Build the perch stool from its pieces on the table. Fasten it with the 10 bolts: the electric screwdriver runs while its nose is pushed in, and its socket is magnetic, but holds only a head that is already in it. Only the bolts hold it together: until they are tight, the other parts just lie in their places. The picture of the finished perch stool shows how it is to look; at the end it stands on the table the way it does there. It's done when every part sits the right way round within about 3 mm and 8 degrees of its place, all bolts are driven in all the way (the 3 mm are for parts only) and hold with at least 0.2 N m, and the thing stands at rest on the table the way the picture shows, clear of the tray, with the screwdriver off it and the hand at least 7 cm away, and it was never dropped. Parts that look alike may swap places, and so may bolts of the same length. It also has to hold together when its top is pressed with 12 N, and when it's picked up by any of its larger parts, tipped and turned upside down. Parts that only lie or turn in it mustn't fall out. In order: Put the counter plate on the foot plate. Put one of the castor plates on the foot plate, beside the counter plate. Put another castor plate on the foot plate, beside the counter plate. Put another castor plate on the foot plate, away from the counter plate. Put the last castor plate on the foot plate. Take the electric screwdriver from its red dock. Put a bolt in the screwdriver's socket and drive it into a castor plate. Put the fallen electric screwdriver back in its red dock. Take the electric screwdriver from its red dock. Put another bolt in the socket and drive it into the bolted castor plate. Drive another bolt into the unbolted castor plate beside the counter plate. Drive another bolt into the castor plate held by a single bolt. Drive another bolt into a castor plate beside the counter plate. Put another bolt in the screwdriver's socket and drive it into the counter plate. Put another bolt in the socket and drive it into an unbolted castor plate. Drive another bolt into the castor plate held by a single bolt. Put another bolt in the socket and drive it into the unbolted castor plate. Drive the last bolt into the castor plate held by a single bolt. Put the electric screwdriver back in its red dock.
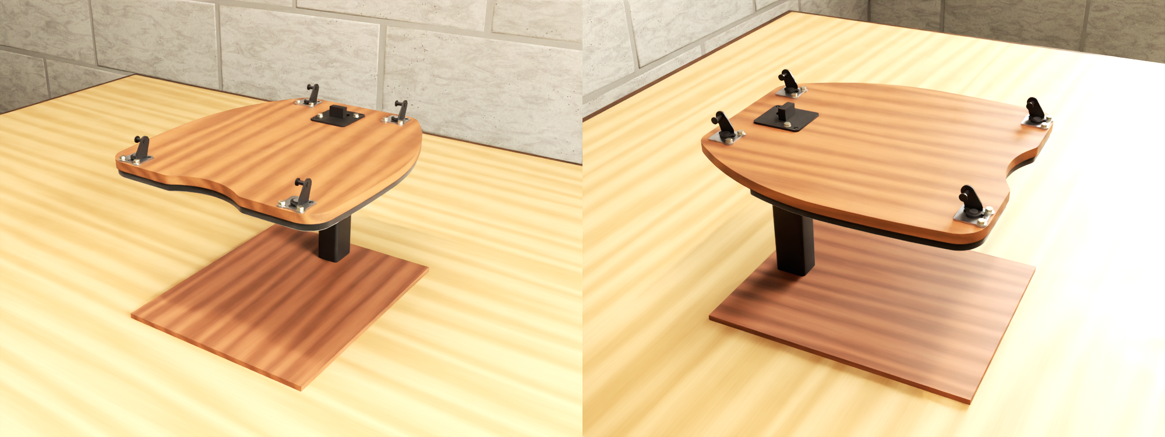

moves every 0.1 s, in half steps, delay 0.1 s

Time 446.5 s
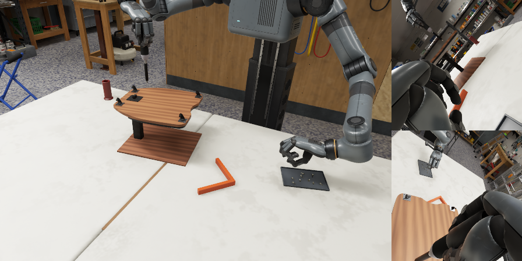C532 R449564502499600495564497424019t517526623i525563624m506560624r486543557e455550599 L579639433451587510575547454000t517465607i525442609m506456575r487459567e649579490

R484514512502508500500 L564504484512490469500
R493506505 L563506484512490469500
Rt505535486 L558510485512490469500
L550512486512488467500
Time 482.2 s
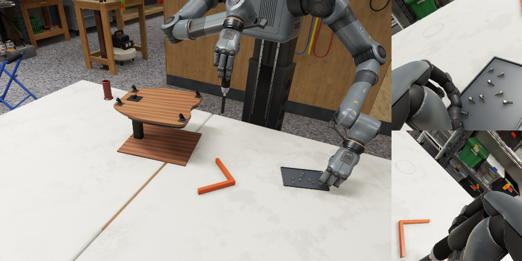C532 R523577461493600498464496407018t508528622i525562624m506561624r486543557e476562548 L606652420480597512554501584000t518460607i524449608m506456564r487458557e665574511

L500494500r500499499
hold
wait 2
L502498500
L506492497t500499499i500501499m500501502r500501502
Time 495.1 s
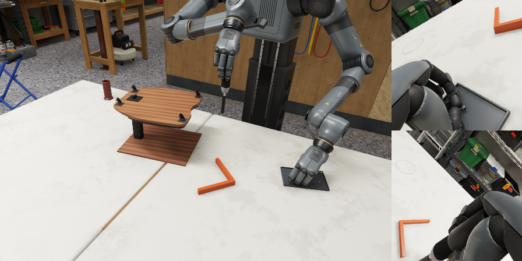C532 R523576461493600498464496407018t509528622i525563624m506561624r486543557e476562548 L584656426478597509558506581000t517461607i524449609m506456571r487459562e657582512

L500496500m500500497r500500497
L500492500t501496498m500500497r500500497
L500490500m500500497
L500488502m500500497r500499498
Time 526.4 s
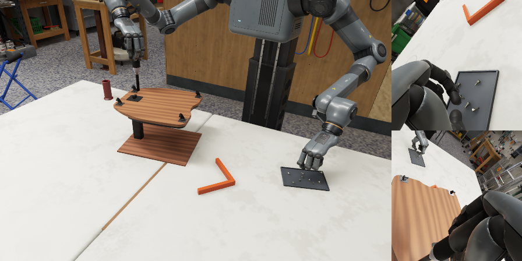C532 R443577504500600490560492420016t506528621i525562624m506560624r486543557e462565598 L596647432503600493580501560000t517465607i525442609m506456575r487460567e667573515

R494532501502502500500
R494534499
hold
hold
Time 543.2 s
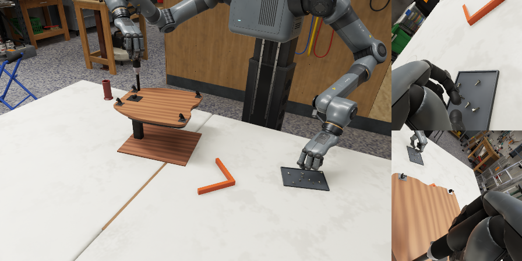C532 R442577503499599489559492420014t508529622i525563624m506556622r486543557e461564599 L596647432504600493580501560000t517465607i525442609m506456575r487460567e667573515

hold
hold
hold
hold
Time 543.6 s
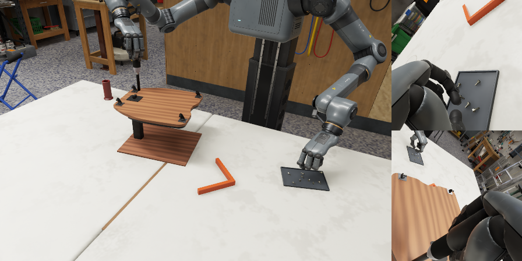C532 R442577503499599489559492420014t508529622i525563624m506556622r486543557e461564599 L596647432504600493580501560000t517465607i525442609m506456575r487460567e667573515

hold
hold
hold
hold
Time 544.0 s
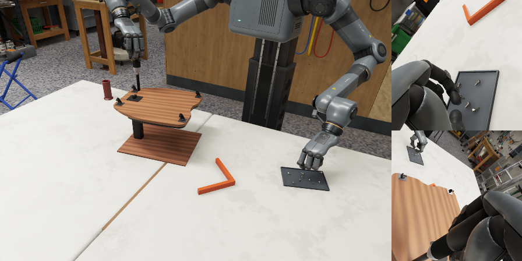C532 R442577503499599489559492420014t508529622i525563624m506556622r486543557e461564599 L596647432504600493580501560000t517465607i525442609m506456575r487460567e667573515

hold
hold
hold
hold
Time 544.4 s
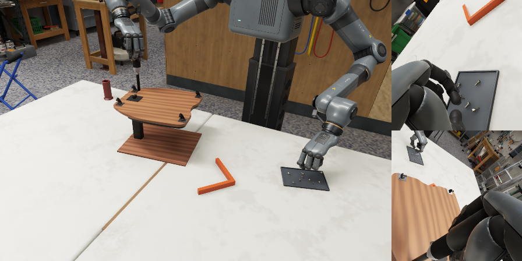C532 R442577503499599489559492420014t508529622i525563624m506556622r486543557e461564599 L596647432504600493580501560000t517465607i525442609m506456575r487460567e667573515

hold
hold
hold
hold
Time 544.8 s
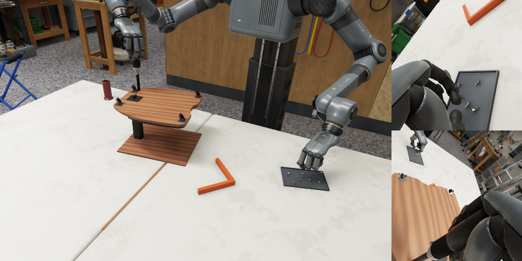C532 R442577503499599489559492420014t508529622i525563624m506556622r486543557e461564599 L596647432504600493580501560000t517465607i525442609m506456575r487460567e667573515

hold
hold
hold
hold
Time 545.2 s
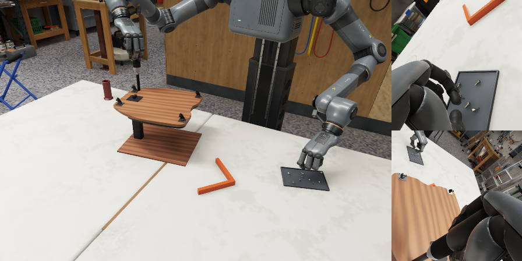C532 R442577503499599489559492420014t508529622i525563624m506556622r486543557e461564599 L596647432504600493580501560000t517465607i525442609m506456575r487460567e667573515

hold
hold
hold
hold
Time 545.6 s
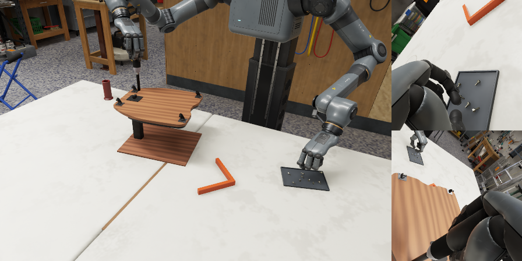C532 R442577503499599489559492420014t508529621i525563624m506556622r486543557e461564599 L596647432504600493580501560000t517465607i525442609m506456575r487460567e667573515

hold
hold
hold
hold
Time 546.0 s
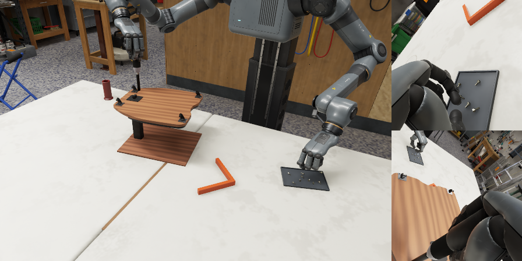C532 R442577503499599489559492420014t508529621i525563624m506555622r486543557e461564599 L596647432504600493580501560000t517465607i525442609m506456575r487460567e667573515

hold
hold
hold
hold
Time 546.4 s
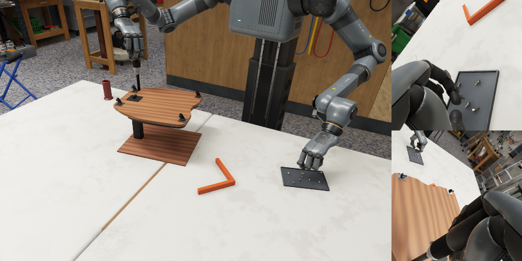C532 R442577503499599489559492420013t508529621i525563624m506555622r486543557e461564599 L596647432504600493580501560000t517465607i525442609m506456575r487460567e667573515

hold
hold
hold
hold
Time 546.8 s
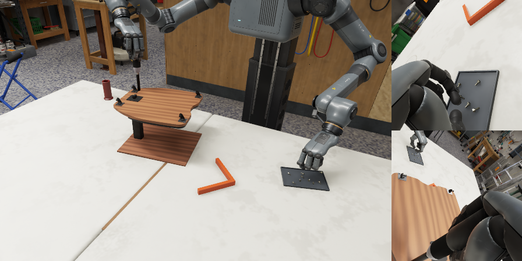C532 R442577503499599489559492420013t508529621i525563624m506555622r486543557e461564599 L596647432504600493580501560000t517465607i525442609m506456575r487460567e667573515

hold
hold
hold
hold
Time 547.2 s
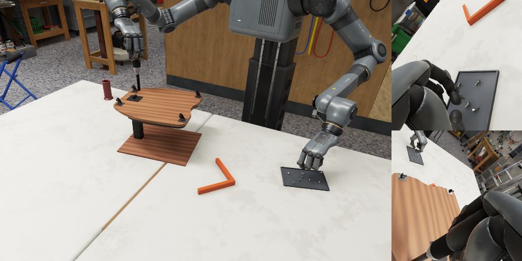C532 R442577503499599489559492420013t508529621i525563624m506555622r486543557e461564599 L596647432504600493580501560000t517465607i525442609m506456575r487460567e667573515

hold
hold
hold
hold
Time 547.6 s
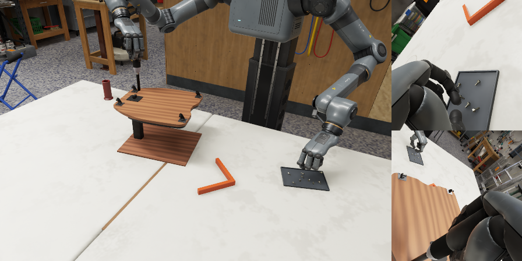C532 R442577503499599489559492420013t508529621i525563624m506555622r486543557e461564599 L596647432504600493580501560000t517465607i525442609m506456575r487460567e667573515

Rt512533487
hold
hold
hold
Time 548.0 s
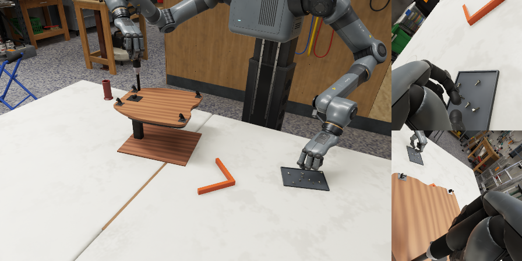C532 R442577503499599489559492420013t508529621i525563624m506555622r486543557e461564599 L596647432504600493580501560000t517465607i525442609m506456575r487460567e667573515

hold
hold
hold
hold
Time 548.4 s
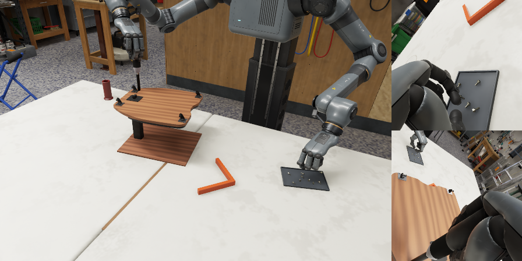C532 R442577503499599489559492420013t508529621i525563624m506555622r486543557e461564599 L596647432504600493580501560000t517465607i525442609m506456575r487460567e667573515

hold
hold
hold
hold
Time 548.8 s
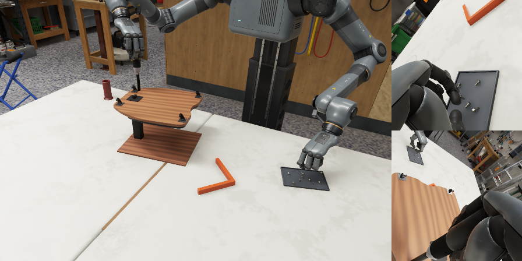C532 R442577503499599489559492420013t508530621i525563624m506555622r486543557e461564599 L596647432504600493580501560000t517465607i525442609m506456575r487460567e667573515

hold
hold
hold
hold
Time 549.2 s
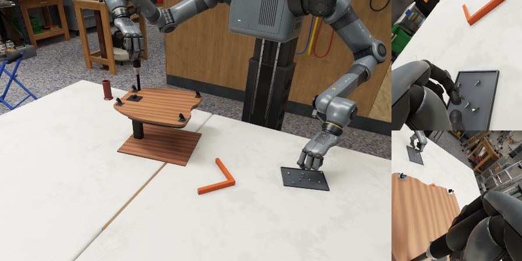C532 R442577503499599489559492420013t508530621i525563624m506555622r486543557e461564599 L596647432504600493580501560000t517465607i525442609m506456575r487460567e667573515

hold
hold
hold
hold
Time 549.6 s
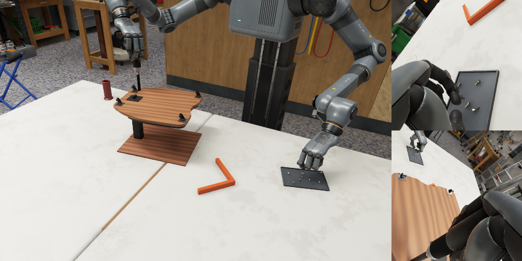C532 R442577503499599489559492420012t509530621i525563624m506555622r486543557e461564599 L596647432504600493580501560000t517465607i525442609m506456575r487460567e667573515

hold
hold
hold
hold
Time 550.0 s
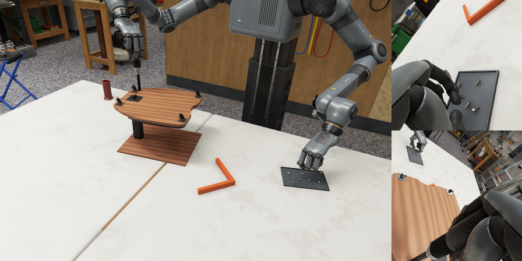C532 R442577503499599489559492420012t509530621i525563624m506554622r486543557e461564599 L596647432504600493580501560000t517465607i525442609m506456575r487460567e667573515

hold
hold
hold
hold
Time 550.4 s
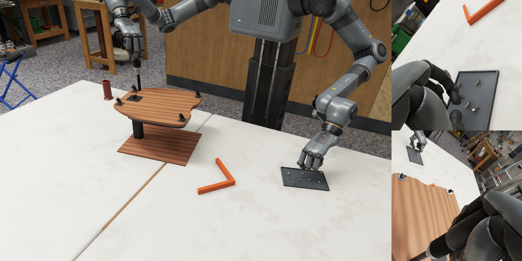C532 R442577503499599489559492420012t509530621i525563624m506554622r486543557e461564599 L596647432504600493580501560000t517465607i525442609m506456575r487460567e667573515

hold
hold
hold
Rt511531487
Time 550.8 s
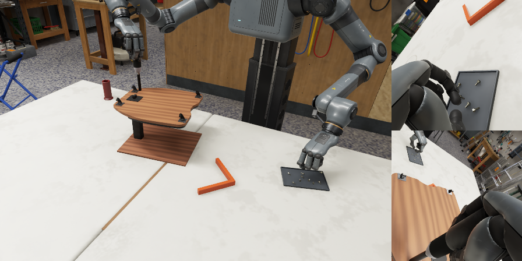C532 R442577503499599489559492420011t509531621i525563624m506554621r486543557e461564599 L596647432504600493580501560000t517465607i525442609m506456575r487460567e667573515

Rm500492495
hold
hold
hold
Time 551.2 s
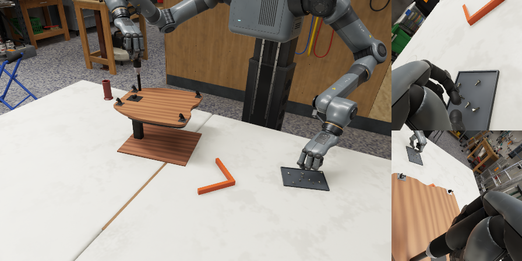C532 R442577503499599488559491420011t509531621i525564625m506553621r486543557e461564599 L596647432504600493580501560000t517465607i525442609m506456575r487460567e667573515

hold
hold
hold
hold
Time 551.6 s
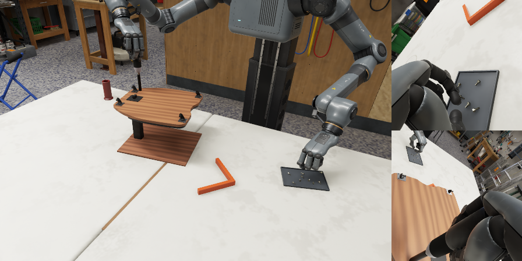C532 R442577503499599488559491420011t509531621i525564625m506553621r486543557e461564599 L596647432504600493580501560000t517465607i525442609m506456575r487460567e667573515

hold
hold
hold
hold
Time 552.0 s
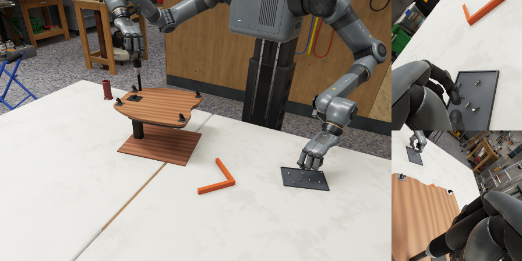C532 R442577503499599488559491420011t509531621i525564625m506553621r486543557e461564599 L596647432504600493580501560000t517465607i525442609m506456575r487460567e667573515

hold
hold
Rt511533486i498476492m500489496
Rm500490496
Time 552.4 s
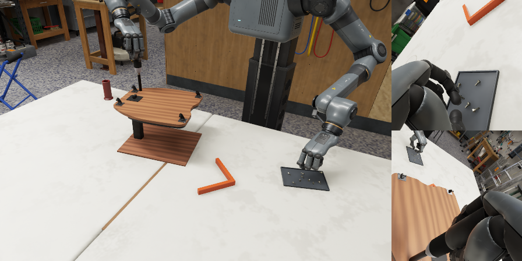C532 R442577503499599489559491420010t510531621i525564625m506552621r486543557e461564599 L596647432504600493580501560000t517465607i525442609m506456575r487460567e667573515

hold
Rt510530488i498478492m500493496
Rt510525492i498481494m500495498r500500499
Rt509521494i499483495m500497499
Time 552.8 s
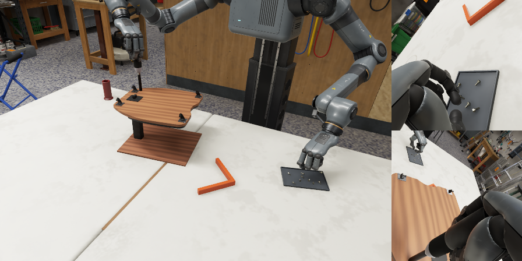C532 R442577503499599489559491420009t510531622i525563626m506551621r486543557e461564599 L596647432504600493580501560000t517465607i525442609m506456575r487460567e667573515

R498534504t509518495i499485495m500499499
Rt508515497i499487496m500501500
Rt507511498i499488497m500502501
R498534504t507511498i499489497
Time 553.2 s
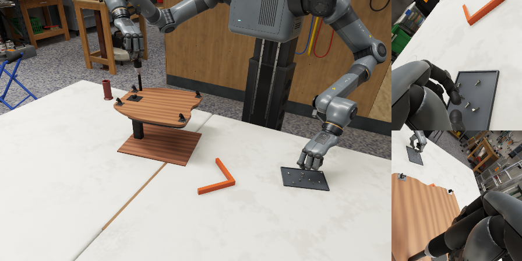C532 R442577503499599489559492420011t511530623i525564626m506551621r486543556e461564599 L596647432504600493580501560000t517465607i525442609m506456575r487460567e667573515

Rt507512497i499488496
Rt507513497
Rt507515496i499487496m500499499
Rt507519495i499485496m500498499
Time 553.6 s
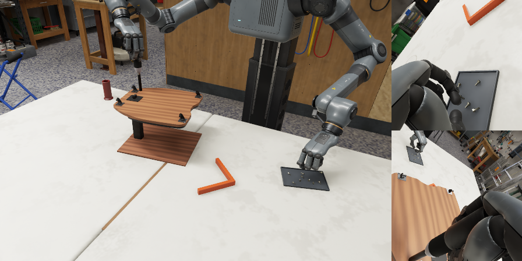C532 R442577503499599489559492420011t511530623i525564626m506552622r486543556e461564599 L596647432504600493580501560000t517465607i525442609m506456575r487460567e667573515

Rt507521494i499483495m500496498
Rt508522493
Rt508521493
Rt508519494i499484495m500498499
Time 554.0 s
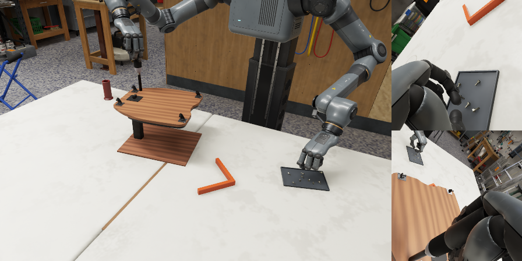C532 R442577503499599489559492420010t511531622i525564626m506551621r486543556e461564599 L596647432504600493580501560000t517465607i525442609m506456575r487460567e667573515

Rt508517495i499485495m500499499
Rt507516496i499486496
Rt507514496m500501500
Ri499487496
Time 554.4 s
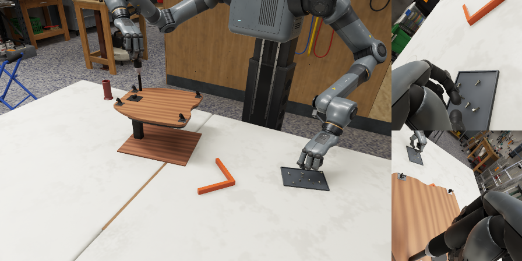C532 R442577503499599489559492420011t511531623i525564626m506551621r486543556e461564599 L596647432504600493580501560000t517465607i525442609m506456575r487460567e667573515

Rt507513497
hold
Rt507516496i499486496m500499500
Ri499486495
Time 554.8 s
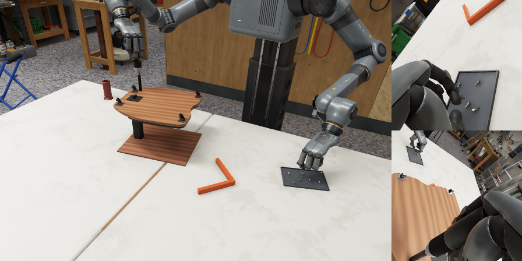C532 R442577503499599489559492420011t511530623i525564626m506552621r486543556e461564599 L596647432504600493580501560000t517465607i525442609m506456575r487460567e667573515

hold
hold
hold
Rt507517495i499485495m500498499
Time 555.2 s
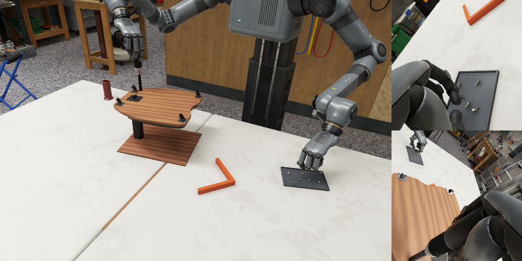C532 R442577503499599489559492420011t511531623i525564626m506551622r486543556e461564599 L596647432504600493580501560000t517465607i525442609m506456575r487460567e667573515

hold
hold
Rt507518495
hold
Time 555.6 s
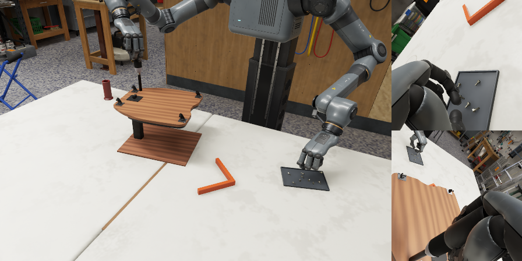C532 R442577503499599489559492420010t511531623i525564626m506551621r486543556e461564599 L596647432504600493580501560000t517465607i525442609m506456575r487460567e667573515

hold
Rt507517495
hold
hold
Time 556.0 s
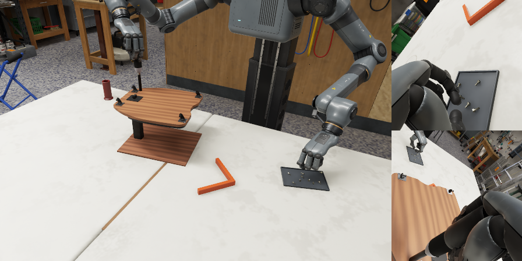C532 R442577503499599489559492420010t511531623i525564626m506551621r486543556e461564599 L596647432504600493580501560000t517465607i525442609m506456575r487460567e667573515

Rt507516495
Ri499485496
hold
Rt507517495
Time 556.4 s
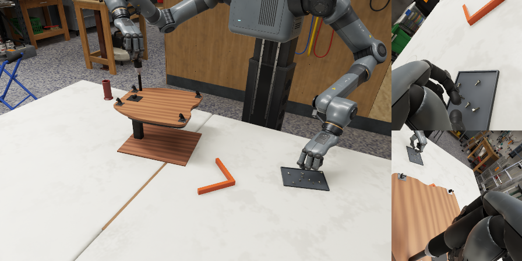C532 R442577503499599489559492420010t511531622i525564626m506551621r486543556e461564599 L596647432504600493580501560000t517465607i525442609m506456575r487460567e667573515

Rt507516495
Rt507515496i499486496m500500499
Rt507514496m500501500
Ri499487496
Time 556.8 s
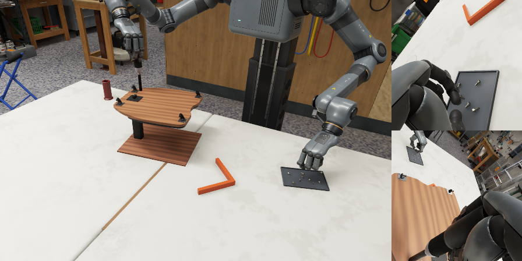C532 R442577503499599489559492420010t511531622i525564626m506551621r486543556e461564599 L596647432504600493580501560000t517465607i525442609m506456575r487460567e667573515

hold
Ri499486495
Rt507515496
Rt507516496m500499500
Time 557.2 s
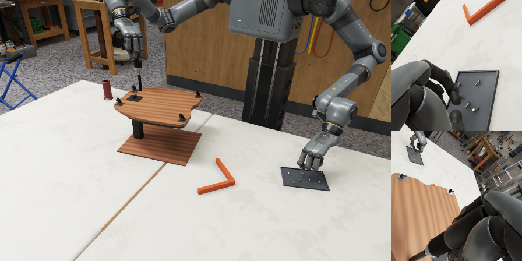C532 R442577503499599489559492420010t512531622i525564626m506551621r486543556e461564599 L596647432504600493580501560000t517465607i525442609m506456575r487460567e667573515

Rt507518495i499485495m500498499
Rt507520494i499484495
R498530504t507519494
R498518504
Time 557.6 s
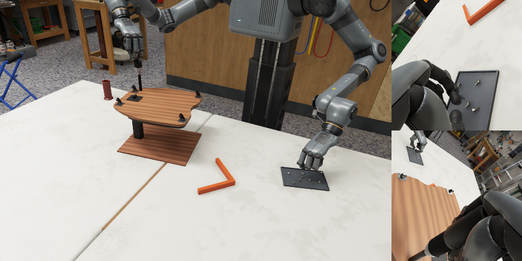C532 R442577503499599489559492420010t511531622i525564626m506550621r486543556e461564599 L596647432504600493580501560000t517465607i525442609m506456575r487460567e667573515

R498502502t507518495
R496486500t507517495i499485495m500499500
R498472500t506517495
R502460500i499484495
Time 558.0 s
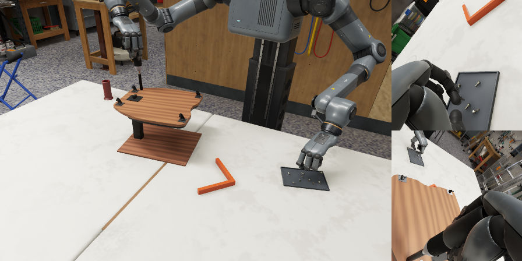C532 R441574503500600491559493420009t513531623i525564626m506550621r486543556e460562598 L595647431504600493580501560000t517465607i525442609m506456575r487460567e667573515

R504454500t504515496i499485496m500500501
R504460500t504513497i499486496m500501501
R502472500t504512497i499487496
R500482500t503510498i499489497m500502501
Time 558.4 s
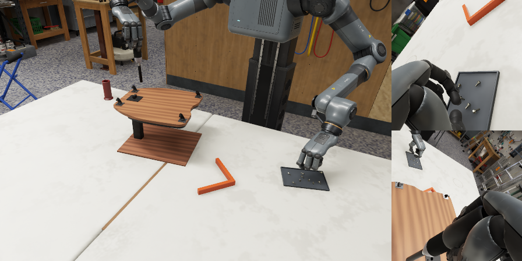C532 R442566503500600491559493420010t513530623i525564626m506550622r486543556e458559597 L596647431504600493580501560000t517465607i525442609m506456575r487460567e667573515

R500490500t503507498i499490497m500503501
R500494502t502506499i499491498m500504502r500500501
Rt502505499i499492498r500499502
Rt502507499m500501501r500499503
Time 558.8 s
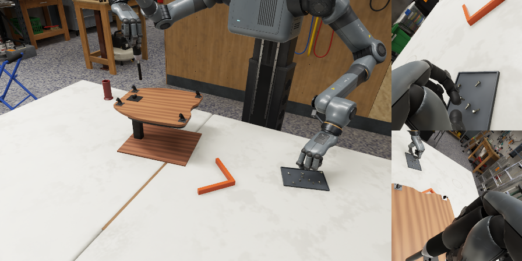C532 R442565503500600491559493420013t513529624i525563626m506554623r486543557e458559596 L596647431504600493580501560000t517465607i525442609m506456575r487460567e667573515

hold
Rt502506499
Rt502505499m500501500r500499501
Rr500499502
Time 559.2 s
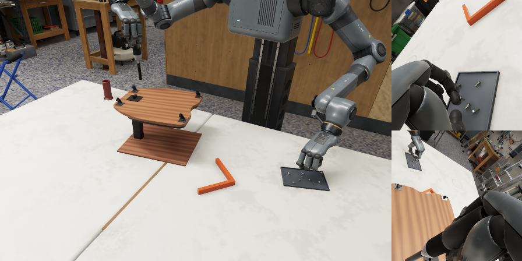C532 R442565503500600491559493420013t513529624i525563626m506554624r487542559e458559596 L596647431504600493580501560000t517465607i525442609m506456575r487460567e667573515

Rt503504499r500499503
hold
Rt502507499
Rt500510498m500499500
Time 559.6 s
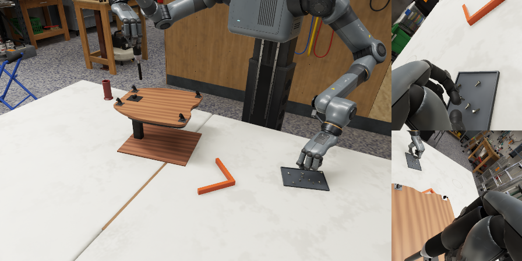C532 R442565503500600491559493420015t515527624i525562626m506555624r487541562e458559596 L596647431504600493580501560000t517465607i525442609m506456575r487460567e667573515

Rt500514497i499492498m500497499r500501498
Rt500512497r500500497
Rt502509498m500499500
Rt503506499m500501501r500501498
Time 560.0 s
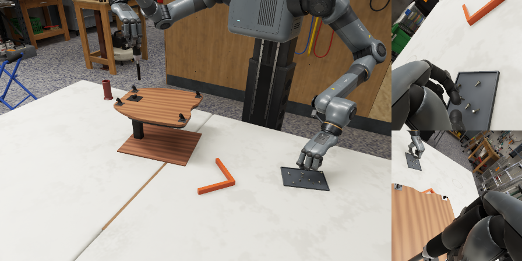C532 R442565503500600491559493420011t512530623i525563626m506552623r487541559e458559596 L596647431504600493580501560000t517465607i525442609m506456575r487460567e667573515

Rt503504499i500492498m500502501r500501499
Rt503504499i500493498r500500501
Rt503504499m500502500r500499502
Rt503504499r500499503
